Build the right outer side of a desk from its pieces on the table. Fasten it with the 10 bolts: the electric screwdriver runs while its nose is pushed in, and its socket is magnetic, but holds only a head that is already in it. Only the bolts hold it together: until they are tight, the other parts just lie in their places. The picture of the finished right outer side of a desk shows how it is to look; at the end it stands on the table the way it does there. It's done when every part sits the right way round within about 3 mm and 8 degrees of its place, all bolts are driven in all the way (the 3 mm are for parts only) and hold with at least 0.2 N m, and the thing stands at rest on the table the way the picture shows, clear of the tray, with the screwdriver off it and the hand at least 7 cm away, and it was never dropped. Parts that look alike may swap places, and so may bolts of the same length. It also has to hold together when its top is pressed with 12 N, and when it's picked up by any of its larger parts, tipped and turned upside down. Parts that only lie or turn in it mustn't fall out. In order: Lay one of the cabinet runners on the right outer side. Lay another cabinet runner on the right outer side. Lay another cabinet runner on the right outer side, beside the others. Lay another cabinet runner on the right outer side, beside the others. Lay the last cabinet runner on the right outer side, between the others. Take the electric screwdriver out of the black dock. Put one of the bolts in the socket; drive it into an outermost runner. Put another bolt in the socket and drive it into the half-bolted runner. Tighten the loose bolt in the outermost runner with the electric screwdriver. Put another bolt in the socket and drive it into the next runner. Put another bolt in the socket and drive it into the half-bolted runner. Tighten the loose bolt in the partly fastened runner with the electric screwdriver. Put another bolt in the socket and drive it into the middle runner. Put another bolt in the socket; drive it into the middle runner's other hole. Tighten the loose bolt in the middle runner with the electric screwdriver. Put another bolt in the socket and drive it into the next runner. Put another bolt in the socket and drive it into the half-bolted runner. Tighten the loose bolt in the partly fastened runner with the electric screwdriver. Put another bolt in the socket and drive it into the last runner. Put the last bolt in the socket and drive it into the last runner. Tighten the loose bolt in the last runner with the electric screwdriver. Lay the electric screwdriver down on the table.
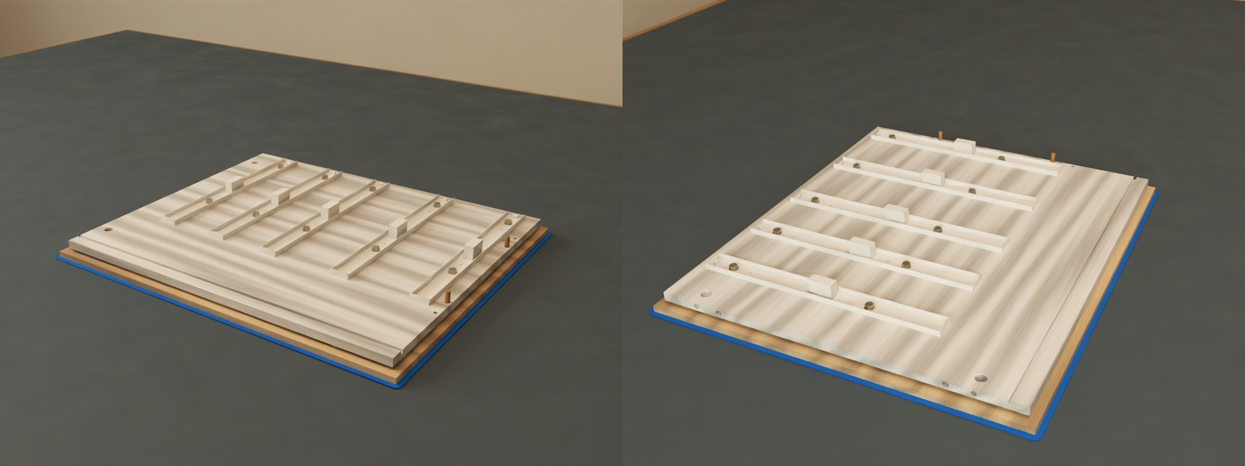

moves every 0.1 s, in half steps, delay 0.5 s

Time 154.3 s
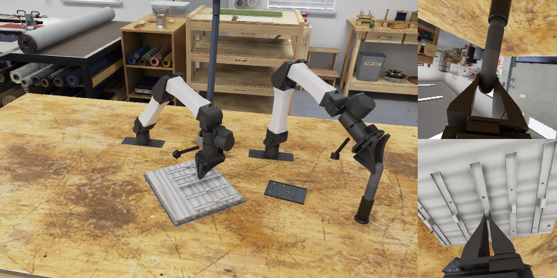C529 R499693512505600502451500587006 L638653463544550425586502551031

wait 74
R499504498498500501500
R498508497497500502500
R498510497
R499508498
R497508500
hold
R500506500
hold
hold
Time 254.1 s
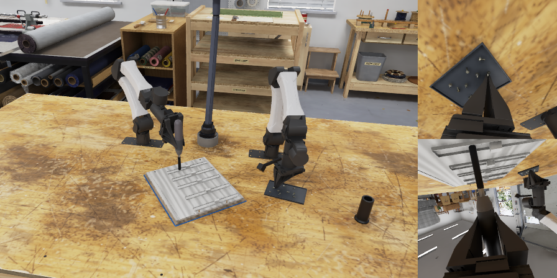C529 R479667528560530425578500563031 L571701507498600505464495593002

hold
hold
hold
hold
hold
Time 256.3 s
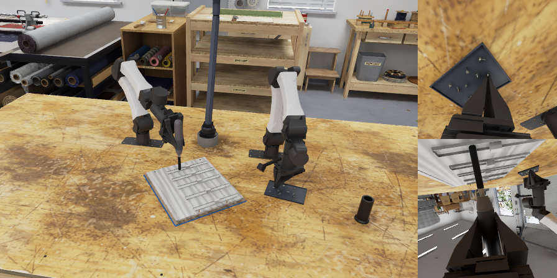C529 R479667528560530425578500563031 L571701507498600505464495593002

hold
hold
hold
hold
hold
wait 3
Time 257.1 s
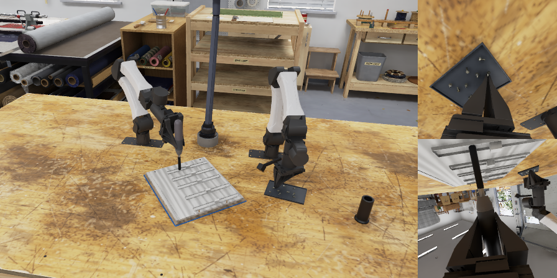C529 R479667528560530425578500563031 L571701507498600505464495593002

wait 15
R502494499499500498500
R505476494494500495500
R508458487489500491500
R508448487
R508442490
R504444492
R506446491
R509450491490498492500 L498496501
R511452495490496492500 L497490502
R516450499490490492500 L491482501499504506500
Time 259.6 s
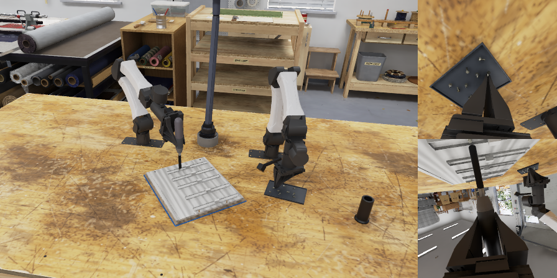C529 R479664528560528425578500563031 L571701507498600505464495593002

R523444501489482488500 L480474502497508509500
R535436508486474483500 L459470504494516519500
R542430512482466481500 L441468507492522527500
R550428519478460479500 L419466513489530537500
R555428523476454476500 L402466520486536546500
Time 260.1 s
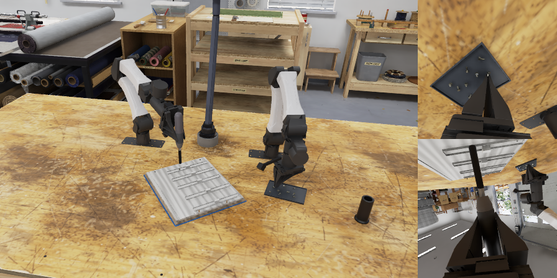C529 R480659528561529426577500564031 L571700508497600505465495593002

R556432524474452477500 L391466532486542554500
R554432525470450477500 L388466542486546556500
R553434527469452480500 L389468553486546556500
R551438528469452480500 L393470563487546558500
R547446526470456482500 L399470573488546560500
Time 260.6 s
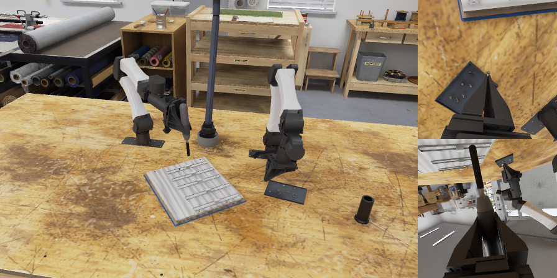C529 R487651533580520443559497581031 L558693509477597501482495598002

R542458525472460485500 L409468576488544557500
R534466518475470488500 L419466573489540551500
R526474513479478490500 L431466565494534543500
R518480505483486490500 L449470553497526534500
R510484500487492492500 L466474538497518524500
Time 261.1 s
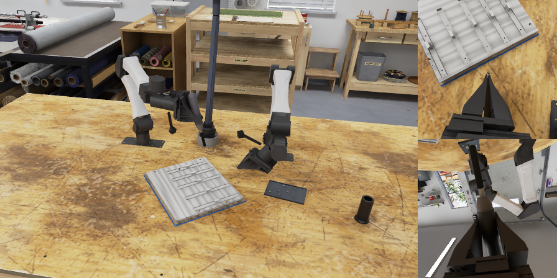C529 R499642540597502476524504597031 L532685521437578507518506598002

R507484500488496494500 L477480523498510514500
L488484511500504507500
hold
L497496500
hold
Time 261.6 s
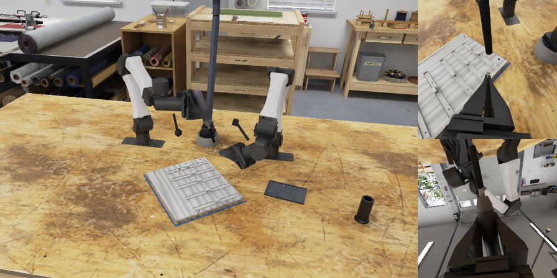C529 R505639543600496496505512599031 L516678536418552524540523589002

hold
hold
hold
hold
hold
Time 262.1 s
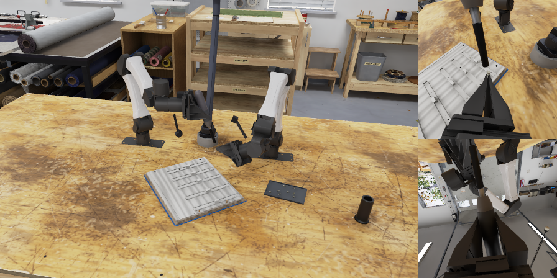C529 R506640544600496497504512599031 L514676538416548526542525587002

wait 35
L500498500
hold
hold
hold
hold
hold
hold
hold
hold
hold
hold
hold
hold
hold
hold
hold
hold
hold
hold
hold
hold
hold
hold
L497492502498500497500
L494480502495498493500
R500482497 L494476502497498492500
R500484497491500494500 L495480503
R500484500492500496500 L497486502500500500500
R500486500 L496488501
R500488500495500496500
R502490499 L496492498
R500490500496498498500
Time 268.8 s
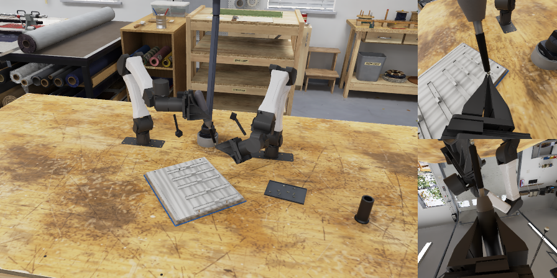C529 R506640543600496496504513599031 L513673538418551524542526587002

R501492502 L495492496
R501492504498498497500 L495492496
L497492495
L498490497507498503500
R501492504499498498500 L497490500519494499500
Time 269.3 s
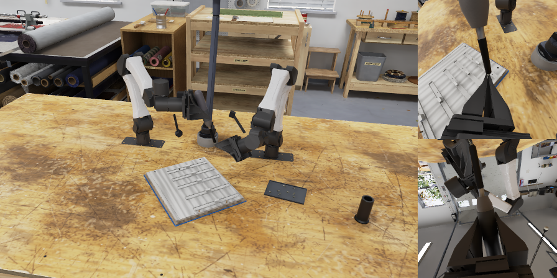C529 R506640544600496497504512599031 L513672538418553524542525587002

R501492502 L497490502528490495500
R503492500498498497500 L497488502533490494500
R502490499498500497500 L497488502533490494500
L497488502534490496500
R499490498499510496500 L497488502528492498500
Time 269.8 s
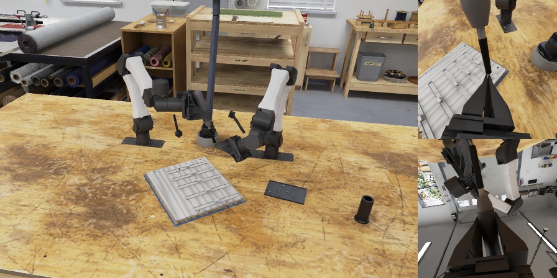C529 R506640544600496497504513599031 L513672538419553524542524588002

R499488496505524494500 L497486502
R500484493509536491500 L497486502506498505500
R500484493512542489500 L497488502
R500484493512542489500
R500482493512542489500
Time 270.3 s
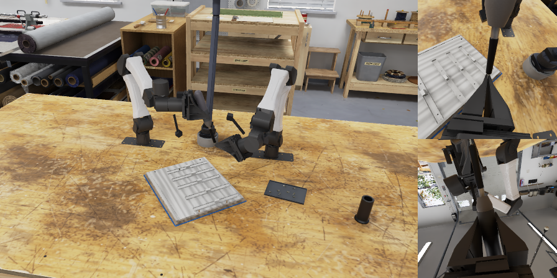C529 R506640544600496497504513599031 L513672538421553530535498594002

R498482494512540489500
R498480494512540486500
R499480496512540486500
R500480497512540486500
R502482496514540488500
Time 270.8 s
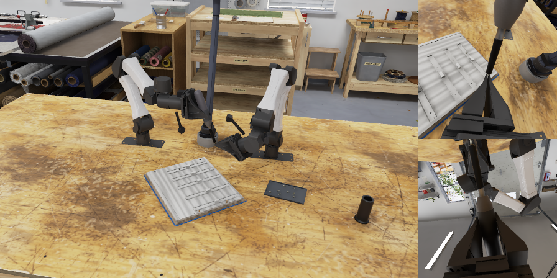C529 R505640542595494470530502595031 L513672539421553532533492594002

R500484497515540487500
R500486497515540487500
R500486497515540487500
R500488497514540488500
R500488497516540489500
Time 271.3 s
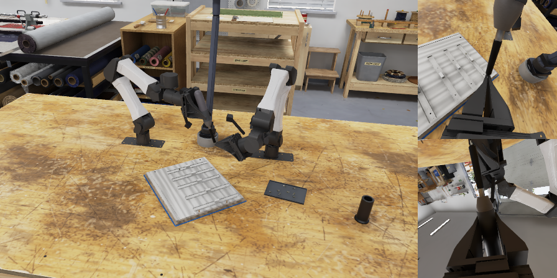C529 R505640541580497440559489580031 L513671539421552532533492594002

R502486499508522490500 L497490500
R504482499495492493500 L497488500
R508480501485470496500
R508480504481460497500
R508480504479458498500
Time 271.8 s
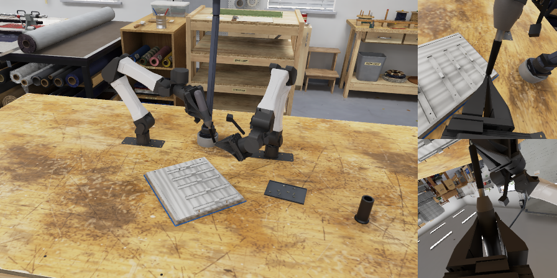C529 R504640540556504417581477553031 L513671539421552532533492594002

R505478504479458498500
R504474502484470494500 L497492500
R503470500490490490500 L498498501501500502500
R503464498495504486500 L501504502500500500500
R503456498493504483500 L503510500500500497500
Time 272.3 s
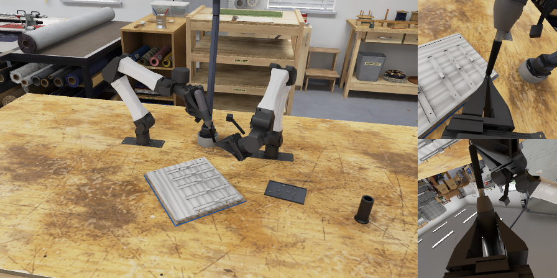C529 R504640540559502419579479558031 L513671539421552532533492594002

R503450498 L502510503499500496500
R503450498490502482500
L503508500
hold
hold
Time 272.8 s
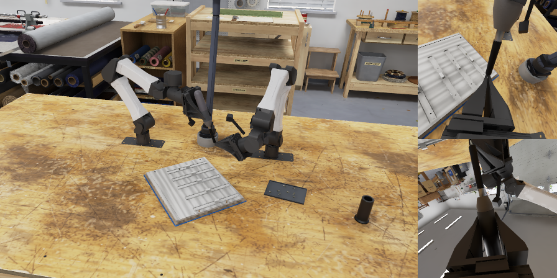C529 R505640541573498431568484572031 L513671539421552532533492594002

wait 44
L503508500499500496507
hold
hold
L504510499
L508510497
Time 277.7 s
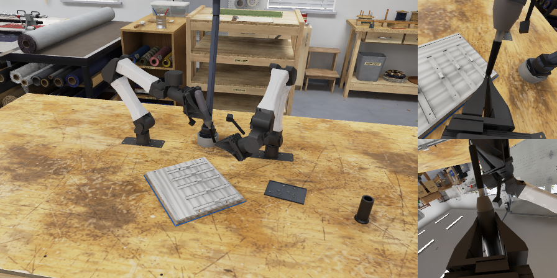C529 R505640541572499431568484571031 L513672539421552532533492594002

R502460496491500487500 L509516496498500494500
R505466497493498493500 L514524495496500491500
R509478496496494501500 L515528497495500489500
R513492494499492508500 L515530497495500489500
R517508493501488519500 L510528498495500489500
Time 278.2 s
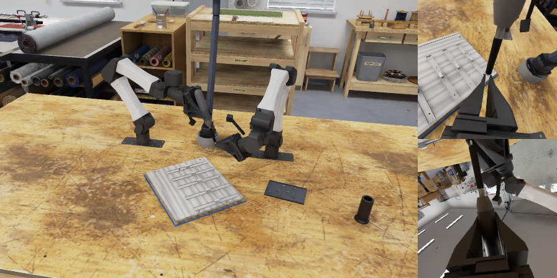C529 R505639541572498431568484572031 L513672539421553532533492594009

R521522492504486527500 L508526497496500491500
R523530491509482530500 L504518499498500494500
R523534491511482529500
R520534491510484525500 L502504499499500498500
R519532489508486519500 L502502499
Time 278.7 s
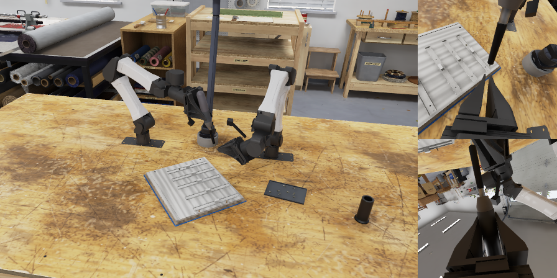C529 R506642540575506434566489574031 L516677538425559530532493594009

R518526487505490511500
R517518486501492504500 L500500500
R514506488
R513496491
R513488491
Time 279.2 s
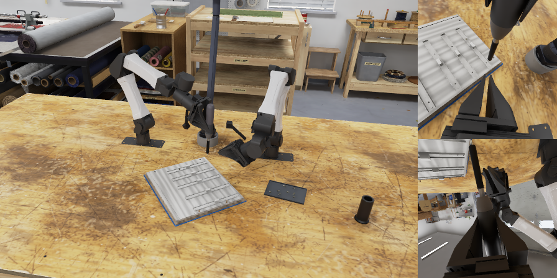C529 R509655540577536447557499582031 L517680538427562529532492595009

hold
hold
hold
hold
hold
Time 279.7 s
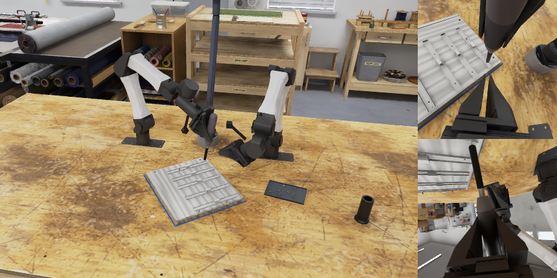C529 R510664539575545452554499584031 L517680538427562529532492595009

hold
hold
hold
hold
hold
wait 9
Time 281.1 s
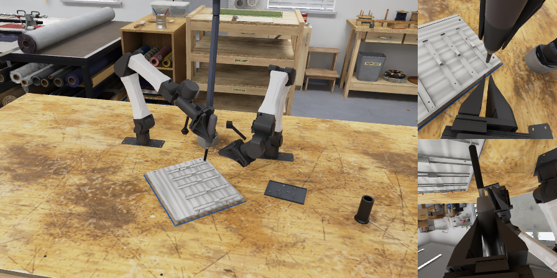C529 R510664539575545452554499584031 L517680538427562529532492595009

hold
hold
hold
hold
hold
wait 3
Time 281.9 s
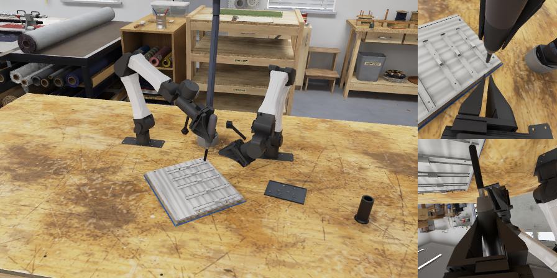C529 R510664539575545452554499584031 L517680538427562529532492595009

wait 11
R513476491493500490500
R511478488
R510482486494500492500
R512482486
hold
R513480491
hold
R511480492
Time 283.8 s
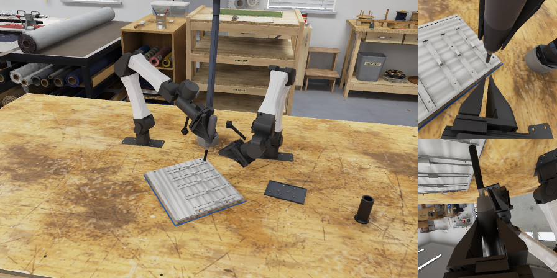C529 R509665539575546452554499584031 L517680538427562529532492595009

R510478493
R510482493
R510482493493500490500
R511482492494500492500
R513480491
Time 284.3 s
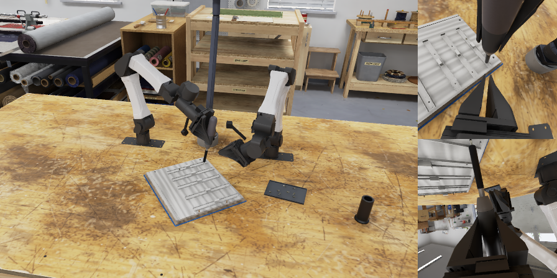C529 R509666539575546453554499584031 L517680538427562529532492595009

hold
R514480492
R514478492
R509476491492500489500
R499472498486500480500
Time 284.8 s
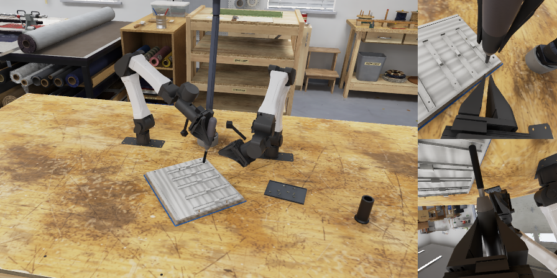C529 R509667539575547453554499584031 L517680538427562529532492595009

R489472508481500472500
R482474513478502469500
R483478514481500472500
R492480506486500480500
hold
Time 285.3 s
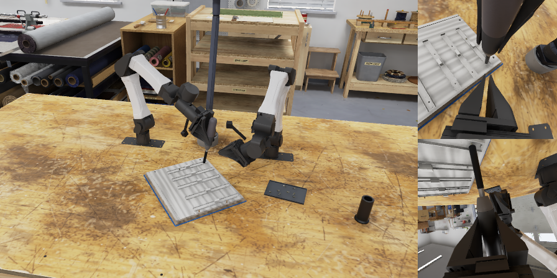C529 R509667539575546452554499584031 L517680538427562529532492595009

hold
hold
hold
hold
hold
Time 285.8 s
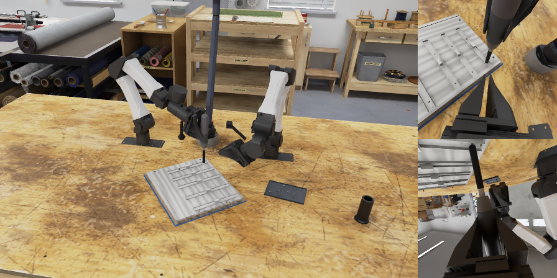C529 R505666542580529448554500584031 L517680538427562529532492595009

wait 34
R505484497
R502496499499500498500
R498510504503500505500
R490532510508500511500
R481552515513500518500
R473572521516500523500
R465588527522500528500
R462588526
R464584525523500530500
hold
hold
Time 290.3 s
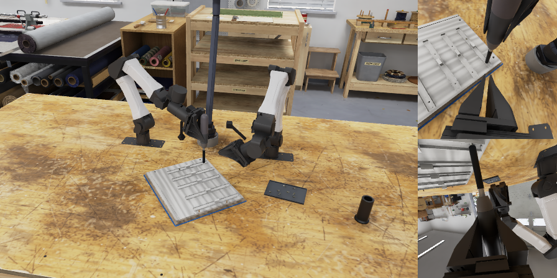C529 R504667543580530448554500584031 L517680538427562529532492595009

R466576528
hold
hold
hold
hold
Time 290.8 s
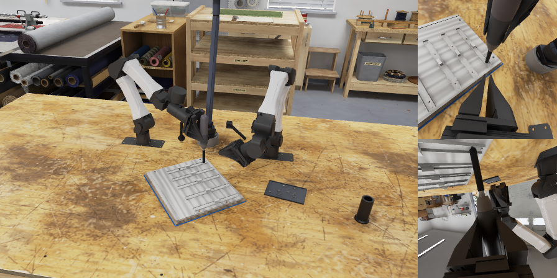C529 R504669543580531448554500584031 L517680538427562529532492595009

hold
hold
hold
hold
hold
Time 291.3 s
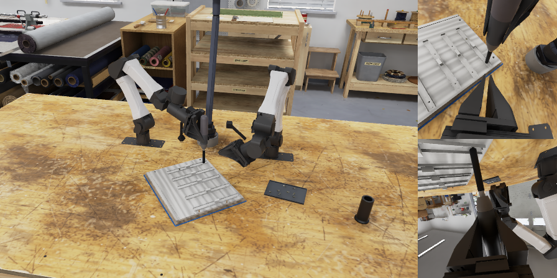C529 R504669543580530448554500584031 L517680538427562529532492595009

hold
hold
hold
hold
hold
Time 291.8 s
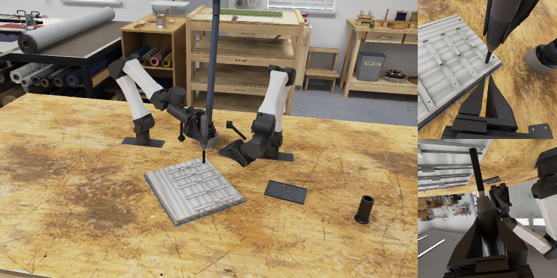C529 R504669543580530448554500584031 L517680538427562529532492595009

hold
hold
hold
hold
hold
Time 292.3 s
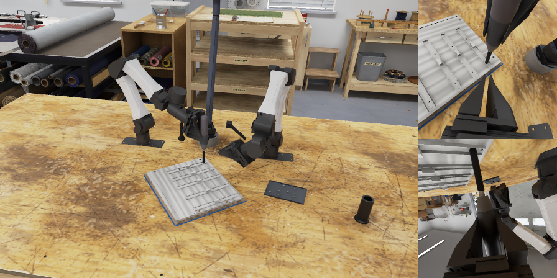C529 R504669543580530448554500584031 L517680538427562529532492595009

hold
R466574524522502528500
R477552516517502520500
R487524506510502510500
R497502502504502502500
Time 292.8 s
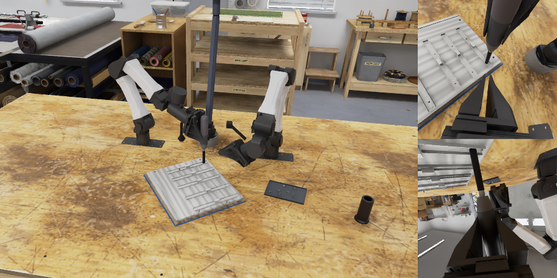C529 R504669543580530449554500584031 L517680538427562529532492595009

R503486498499502496500
R505484497498500497500
R505486497498500497500
hold
R503488498
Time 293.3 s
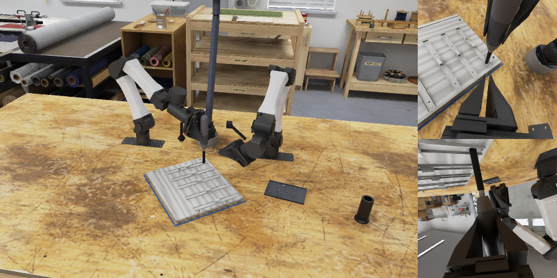C529 R504668543580530448554500584031 L517680538427562529532492595009

hold
hold
hold
hold
hold
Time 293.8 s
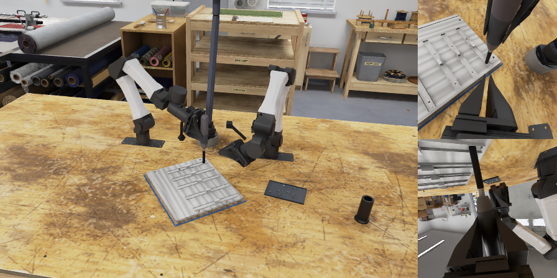C529 R505667542580529448554500584031 L517680538427562529532492595009

hold
hold
hold
hold
hold
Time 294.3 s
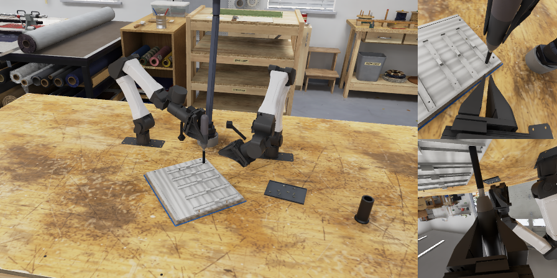C529 R505667542580529448554500584031 L517680538427562529532492595009

hold
hold
hold
hold
hold
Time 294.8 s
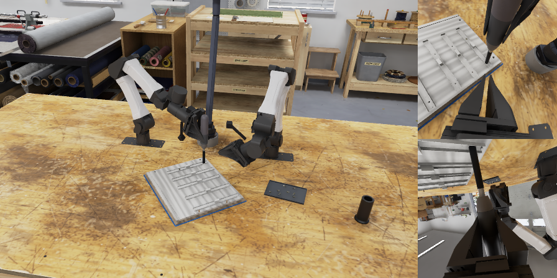C529 R505667542580529448554500584031 L517680538427562529532492595009

hold
hold
hold
hold
hold
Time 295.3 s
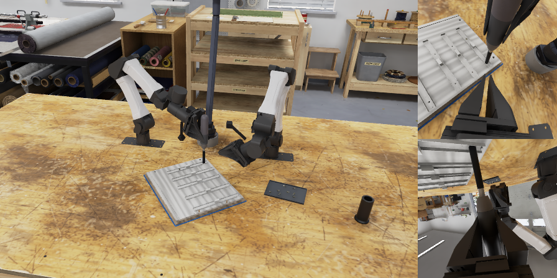C529 R505667542580529448554500584031 L517680538427562529532492595009

hold
hold
hold
hold
hold
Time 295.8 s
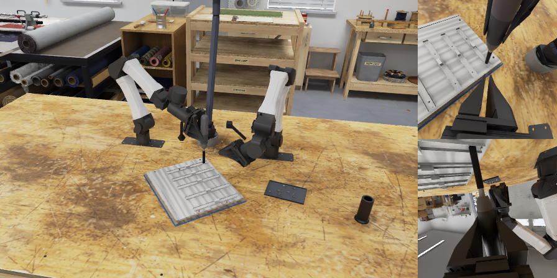C529 R505667542580529448554500584031 L517680538427562529532492595009

hold
hold
hold
hold
hold
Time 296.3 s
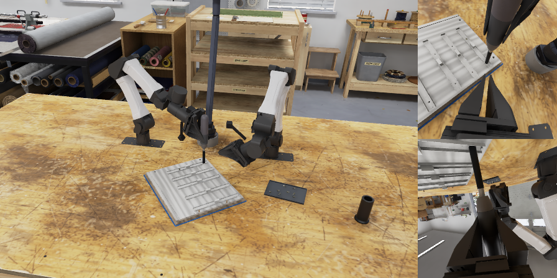C529 R505667542580529448554500584031 L517680538427562529532493595009

hold
hold
hold
hold
hold
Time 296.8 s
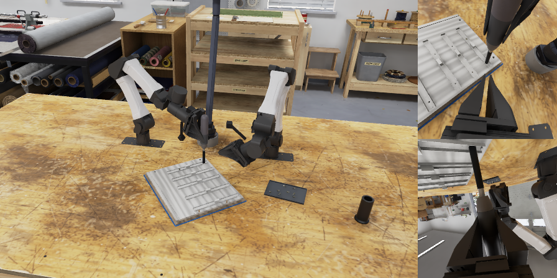C529 R505667542580529448554500584031 L517680538427562529532493595009

hold
hold
hold
hold
hold
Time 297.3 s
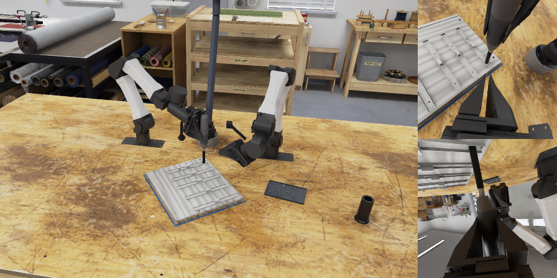C529 R505667542580529448554500584031 L517680538427562529532493595009

hold
R505482497497500495500 L498500497
R510468493493500490500 L490498492501500502500
R511456492492500489500 L480496485
R511448492 L468496476501500504500
